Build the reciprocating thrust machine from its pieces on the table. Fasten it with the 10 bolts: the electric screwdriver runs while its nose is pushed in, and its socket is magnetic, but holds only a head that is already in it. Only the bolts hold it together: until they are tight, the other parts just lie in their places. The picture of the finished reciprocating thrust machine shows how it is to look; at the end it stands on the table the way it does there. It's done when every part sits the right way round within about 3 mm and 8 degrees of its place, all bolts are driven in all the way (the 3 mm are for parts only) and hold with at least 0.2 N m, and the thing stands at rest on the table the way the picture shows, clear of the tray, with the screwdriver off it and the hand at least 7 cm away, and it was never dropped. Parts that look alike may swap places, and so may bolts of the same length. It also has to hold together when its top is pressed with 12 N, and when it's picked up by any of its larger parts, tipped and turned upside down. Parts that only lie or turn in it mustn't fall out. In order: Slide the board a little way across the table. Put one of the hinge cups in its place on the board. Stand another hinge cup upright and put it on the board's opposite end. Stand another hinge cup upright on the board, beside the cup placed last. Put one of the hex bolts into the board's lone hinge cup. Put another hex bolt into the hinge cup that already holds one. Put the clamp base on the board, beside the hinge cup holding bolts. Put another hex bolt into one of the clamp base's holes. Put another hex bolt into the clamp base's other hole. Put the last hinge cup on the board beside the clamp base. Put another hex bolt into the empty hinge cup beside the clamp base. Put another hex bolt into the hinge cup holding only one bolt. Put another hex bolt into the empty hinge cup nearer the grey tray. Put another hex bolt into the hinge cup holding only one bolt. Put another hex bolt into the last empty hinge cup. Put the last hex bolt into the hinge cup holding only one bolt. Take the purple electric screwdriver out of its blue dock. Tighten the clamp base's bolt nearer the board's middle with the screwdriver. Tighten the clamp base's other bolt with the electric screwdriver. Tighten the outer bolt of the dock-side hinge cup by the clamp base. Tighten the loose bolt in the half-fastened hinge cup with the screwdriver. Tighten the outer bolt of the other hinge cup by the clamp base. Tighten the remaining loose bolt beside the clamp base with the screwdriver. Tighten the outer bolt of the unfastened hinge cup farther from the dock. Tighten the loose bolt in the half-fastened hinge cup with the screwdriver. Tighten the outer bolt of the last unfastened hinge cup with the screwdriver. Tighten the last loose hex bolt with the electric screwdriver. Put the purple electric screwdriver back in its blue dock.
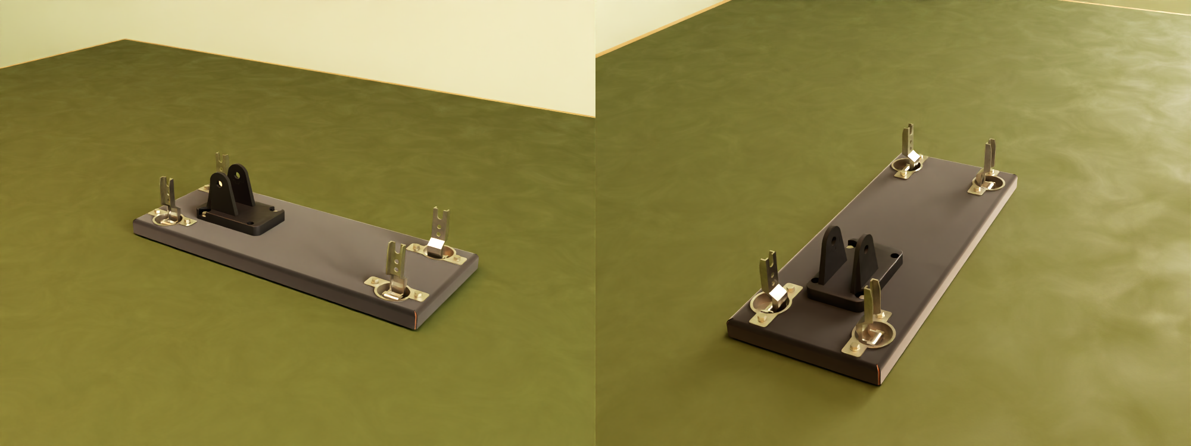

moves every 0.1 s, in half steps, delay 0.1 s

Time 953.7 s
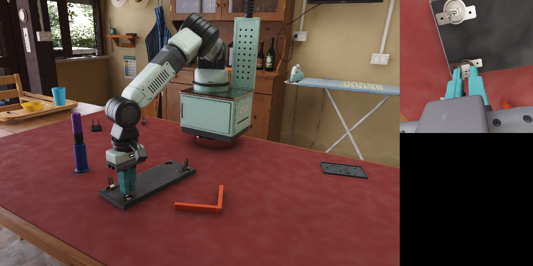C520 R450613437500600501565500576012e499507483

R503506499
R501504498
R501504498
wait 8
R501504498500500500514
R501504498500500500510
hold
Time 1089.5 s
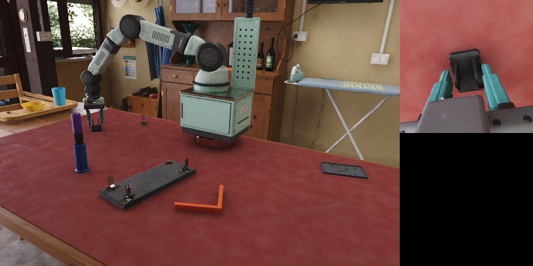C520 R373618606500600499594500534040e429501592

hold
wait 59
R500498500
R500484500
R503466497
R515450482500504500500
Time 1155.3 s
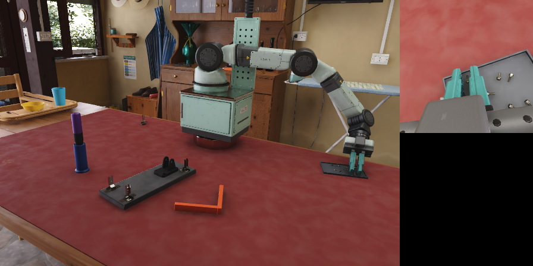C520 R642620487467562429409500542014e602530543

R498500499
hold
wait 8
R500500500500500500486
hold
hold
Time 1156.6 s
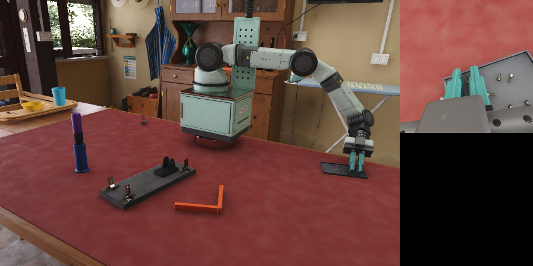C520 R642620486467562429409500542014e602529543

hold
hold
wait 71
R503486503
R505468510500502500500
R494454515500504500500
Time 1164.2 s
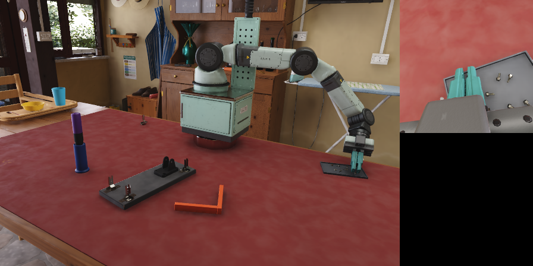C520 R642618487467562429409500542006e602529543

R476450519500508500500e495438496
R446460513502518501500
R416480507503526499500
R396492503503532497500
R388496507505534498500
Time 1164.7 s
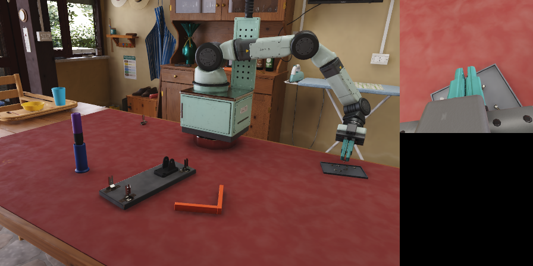C520 R629608490457563435416500555006e600513541

R390496507505534498500
R388496507506534496500
R393496506507532494500
R391498505507534492500e460452455
R389496505508534490500
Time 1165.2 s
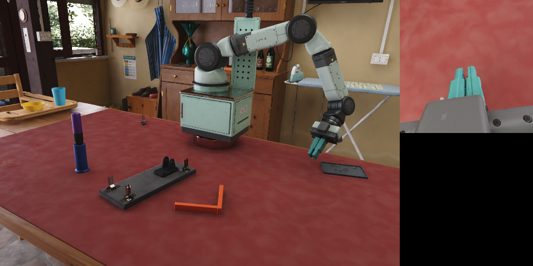C520 R600607492444568453436500577006e593499534

R389496505508534490500
R393496506509532488500e461452479
R390496507507534488500e471452497
R395494507508534486500e476456506
R397496506506532483500e477462504
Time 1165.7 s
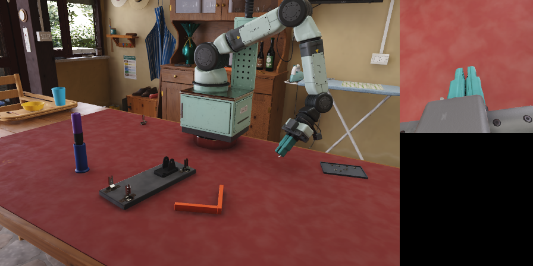C520 R570606494440577476463500593006e583486526

R400496505505532482500e474466496
R397496506505532482500e470470489
R395496505503532480500
R400496505502532479500
R397496506502534477500
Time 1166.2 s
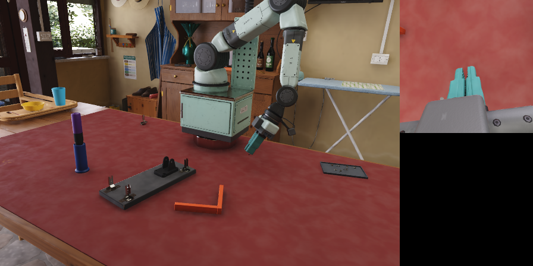C520 R543605495451587496492500600006e574477524

R397498506501532475500
R402498505499532476500
R402496503497532475500
R401496501495532473500
R402496499492532471500
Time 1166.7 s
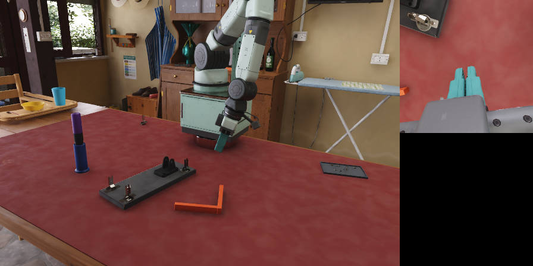C520 R516604497473596506522500598006e547469509

R408496499491530473500
R414496501490528475500
R419496499490526477500
R423496499489524479500
R429496496489524479500
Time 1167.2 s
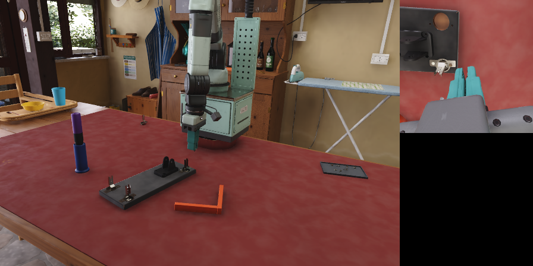C520 R493604497497600502546500589006e503464506

R429496496487524478500
R422494496485526477500
R424496497484526479500e366520594
R438504495484522481500
R453514495485518484500
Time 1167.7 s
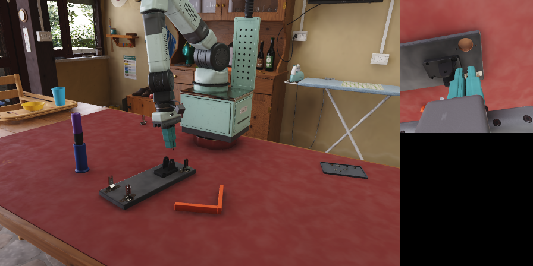C520 R473603495517598486566499575006e459468529

R473530492491512490500
R492540488
R502538490
R503530493
R503520497
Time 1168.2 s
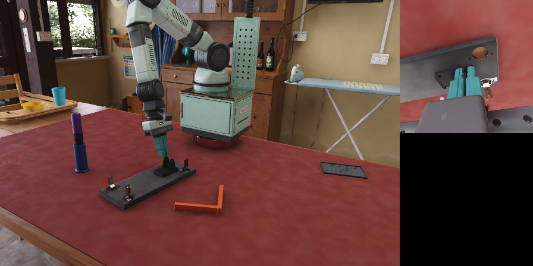C520 R470611493520596481570499572006e450477530

R503512497
R503506499
R503504499
R500502500
hold
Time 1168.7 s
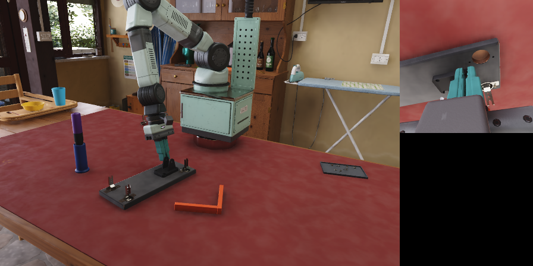C520 R471613492520596481570499572006e450479527

hold
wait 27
R501506498
R503510499
R503510499
R501508498
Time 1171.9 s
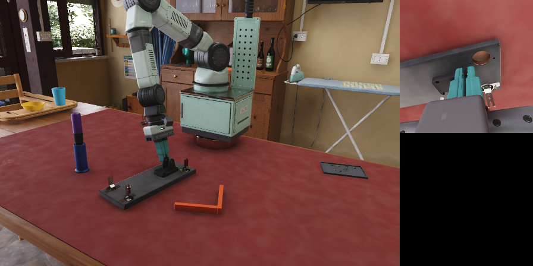C520 R471615492520596481570499572006e450481526

R501508498
hold
R502504501
hold
R500502500
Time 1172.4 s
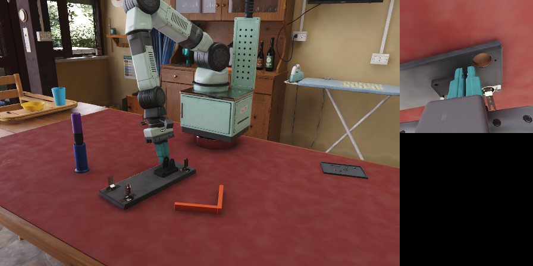C520 R471616492520596481570499572006e450482525

R500502500
R500504500
hold
hold
R500502500
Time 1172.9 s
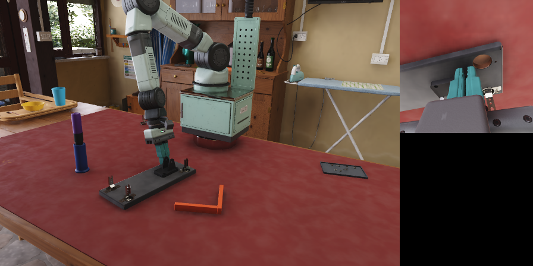C520 R471617492520596481570499572006e450482525

hold
R500500500
hold
hold
hold
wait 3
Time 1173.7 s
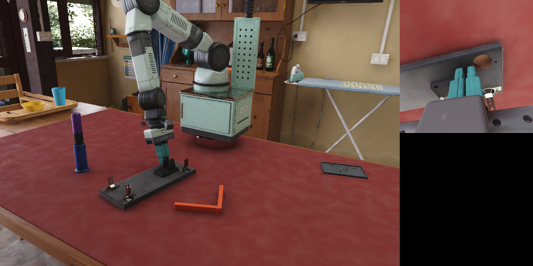C520 R471617492520596481570499572006e450482524

hold
hold
hold
hold
hold
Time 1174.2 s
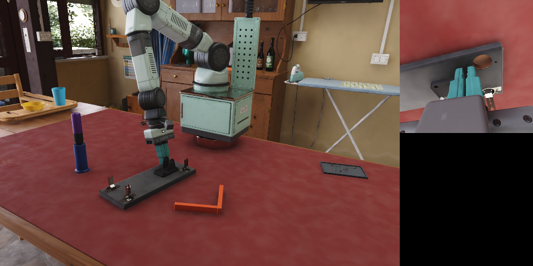C520 R471617492520596481570499572006e450482524

hold
hold
hold
hold
hold
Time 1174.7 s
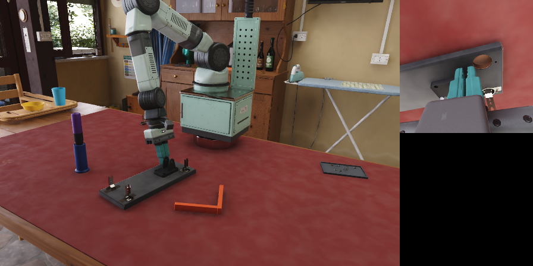C520 R471617492520596481570499572006e450482524

hold
hold
hold
hold
hold
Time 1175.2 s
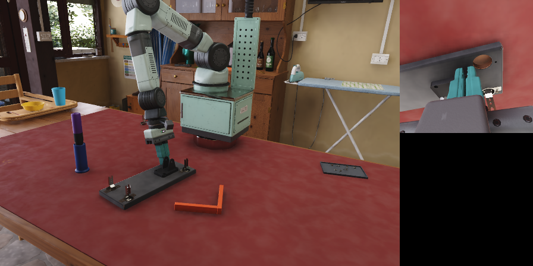C520 R471617492520596481570499572006e450482524

hold
hold
hold
hold
hold
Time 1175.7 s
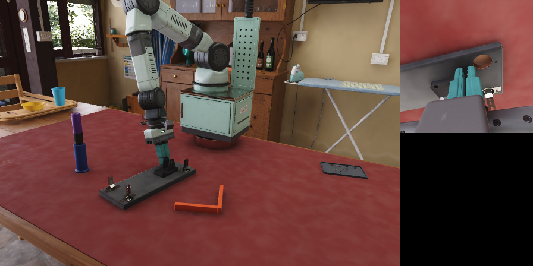C520 R471617492520596481570499572006e450482524

R503498499500502500500
R503500497
hold
R500502500498500499500
R500502500497500497500
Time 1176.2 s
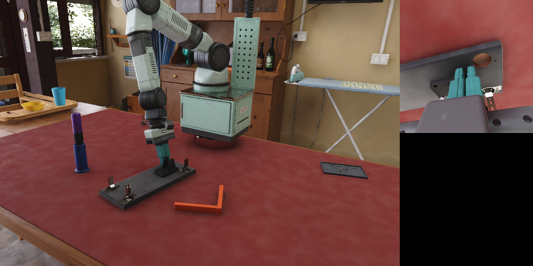C520 R472617491520596481570499571006e450482524

R501502498496500494500
R501502498494500493500
R502502501494500493500
R502502501492500493500
R499502502
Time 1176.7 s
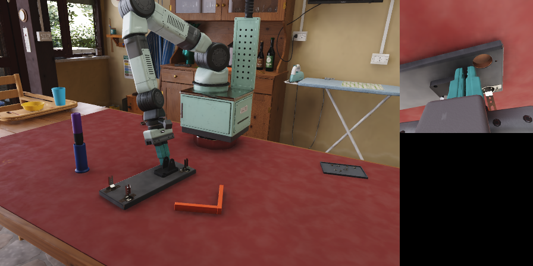C520 R472617491524594477570499571006e445485529

R500502500495500496500
R500502500
hold
R500502500
hold
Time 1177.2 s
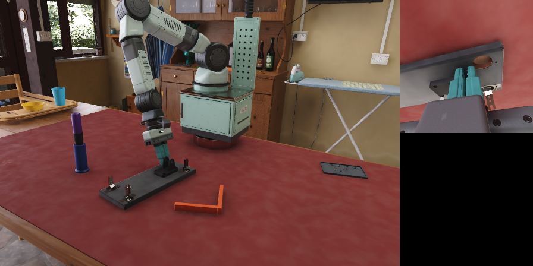C520 R472618491527592473570500571006e441488534

hold
hold
hold
hold
hold
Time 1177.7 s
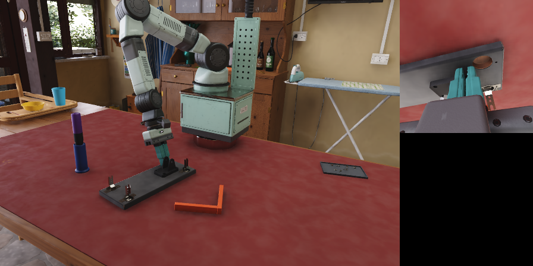C520 R472618491527592473570500571006e441488534

hold
hold
hold
hold
hold
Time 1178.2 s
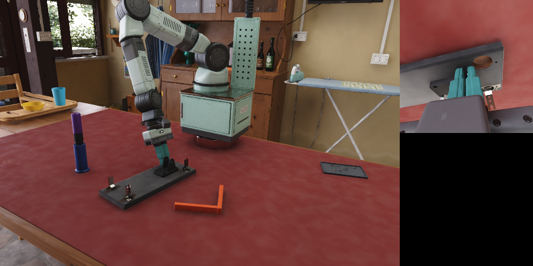C520 R472618491527592473570500571006e441488534

hold
hold
hold
hold
hold
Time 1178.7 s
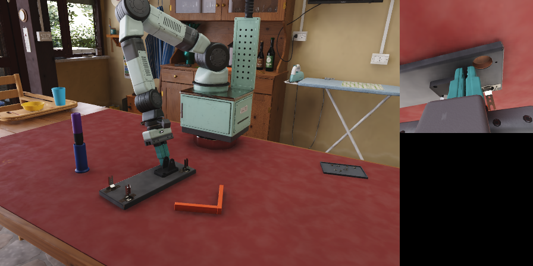C520 R472618491527592473570500571006e441488534

hold
hold
hold
hold
hold
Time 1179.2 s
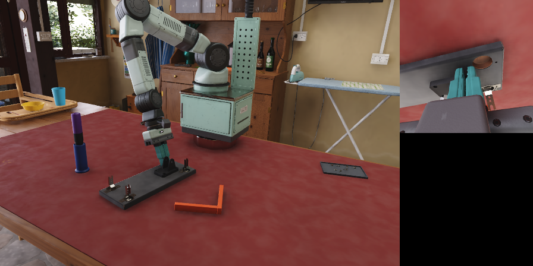C520 R472618491527592473570500571006e441488534

hold
hold
hold
hold
hold
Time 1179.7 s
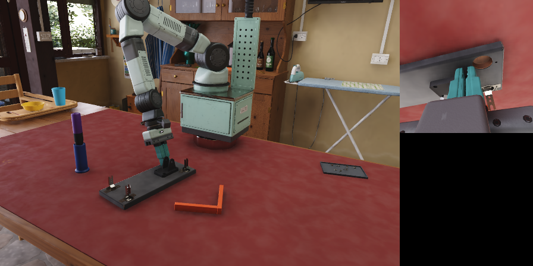C520 R472618491527592473570500571006e441488534

hold
R500502500502500501514
R500502500502500501504
hold
hold
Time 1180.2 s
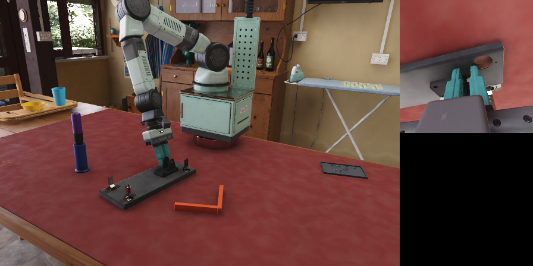C520 R472618492527593474570499571020e441488533

hold
hold
hold
hold
hold
